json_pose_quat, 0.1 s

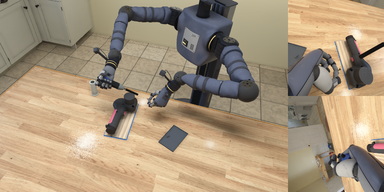R 734 87 313, 37 88 30, 65 -2 -76, 0, tips 37 65 102, 20 37 70, 5 36 70, -9 32 68, -21 29 65. L 509 150 140, 28 -72 -64, -69 -61 38, 0, tips 18 -39 106, 19 -52 108, 6 -45 63, -10 -43 56, -22 -42 51. Base. Camera 992 855 1016, -38 -60 -70, -84 53 0
{"right": {"position": [0.734, 0.087, 0.313], "rotation": [0.697, -0.588, -0.076, -0.403], "gripper": 0.000, "thumb": [0.037, 0.065, 0.102], "index": [0.020, 0.037, 0.070], "middle": [0.005, 0.036, 0.070], "ring": [-0.009, 0.032, 0.068], "little": [-0.021, 0.029, 0.065]}, "left": {"position": [0.509, 0.150, 0.140], "rotation": [0.322, 0.854, -0.302, 0.275], "gripper": 0.000, "thumb": [0.018, -0.039, 0.106], "index": [0.019, -0.052, 0.108], "middle": [0.006, -0.045, 0.063], "ring": [-0.010, -0.043, 0.056], "little": [-0.022, -0.042, 0.051]}, "base": [0.000, 0.000, 0.000]}

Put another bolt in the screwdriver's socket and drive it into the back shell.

{"right": {"position": [0.716, 0.100, 0.295], "rotation": [0.682, -0.607, -0.067, -0.402], "thumb": [0.034, 0.074, 0.097], "index": [0.021, 0.043, 0.055], "middle": [0.006, 0.045, 0.053], "ring": [-0.011, 0.042, 0.046], "little": [-0.021, 0.038, 0.045]}, "left": {"thumb": [0.020, -0.052, 0.099], "index": [0.022, -0.039, 0.097], "middle": [0.006, -0.044, 0.063], "little": [-0.021, -0.041, 0.052]}}
